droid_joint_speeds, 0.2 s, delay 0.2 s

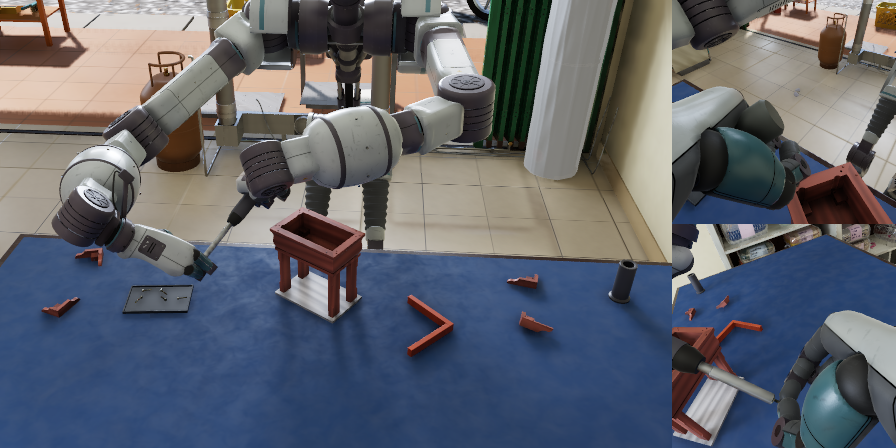R joints 92 35 -46 58 107 -100 -21, 793 -243 984, -62 28 -73, 52 85 -12, 0, tips 24 51 133, 28 67 135, 9 56 79. L joints 116 11 -92 72 134 -94 -55, 628 -111 1017, -37 31 -87, 60 80 3, 0, tips 47 -77 128, 30 -51 81, 8 -50 81. Torso joints 436. Base. Camera 1868 103 1803, -83 -6 -55, -7 100 0

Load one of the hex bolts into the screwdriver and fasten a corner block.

[0.01, 0.00, 0.00, 0.01, -0.02, 0.00, 0.01, 1.00, 0.000, 0.000, 0.000, 0.000, 0.000, 0.000, 0.000, 0.000, 0.000, 0.00, 0.00, 0.00, 0.00, 0.00, 0.00, 0.00, 1.00, 0.000, 0.000, 0.000, 0.000, 0.000, 0.000, -0.005, -0.001, -0.001, 0.000, 0.000, 0.000, 0.00]
